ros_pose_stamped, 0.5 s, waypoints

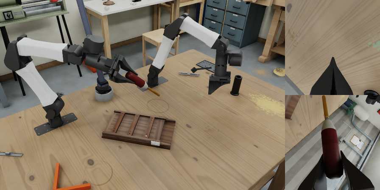R 321 -6 276, 73 62 -29, -35 70 63, 35. L 401 404 79, 28 -23 -93, -55 76 -35, 0. Camera 1027 -464 782, -67 47 -58, 59 81 -2
right_pose: {position: {x: 0.3209, y: -0.0064, z: 0.2762}, orientation: {x: 0.002, y: 0.802, z: 0.390, w: 0.452}}
right_gripper: {position: 0.0351}
left_pose: {position: {x: 0.4010, y: 0.4040, z: 0.0789}, orientation: {x: -0.310, y: 0.933, z: -0.154, w: 0.096}}
left_gripper: {position: 0.0000}

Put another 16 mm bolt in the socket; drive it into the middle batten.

right_pose: {position: {x: 0.3208, y: -0.0063, z: 0.2762}, orientation: {x: 0.002, y: 0.802, z: 0.390, w: 0.452}}
right_gripper: {position: 0.0302}
left_pose: {position: {x: 0.3430, y: 0.5465, z: 0.0757}, orientation: {x: -0.510, y: 0.853, z: -0.080, w: 0.075}}
